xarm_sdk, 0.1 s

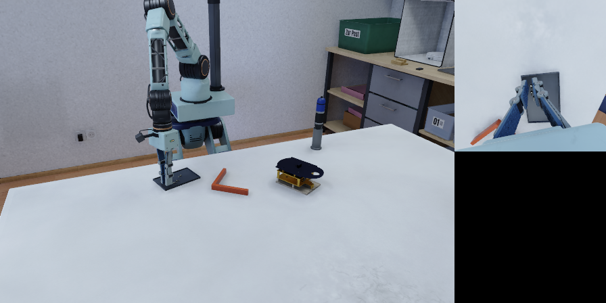R 467 -243 33, 8 -3 -100, -91 -42 -6, 12. Base. Camera 1581 -430 663, -85 32 -43, 35 93 -1
arm.set_servo_cartesian([467.0, -243.4, 33.2, -176.7, -3.5, -65.5])
arm.set_gripper_position(77)
base.move(0.0, 0.0, 0.0)

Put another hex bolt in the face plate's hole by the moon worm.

arm.set_servo_cartesian([467.4, -242.5, 27.2, -176.7, -3.6, -65.4])
base.move(-0.1, 0.1, 0.0)
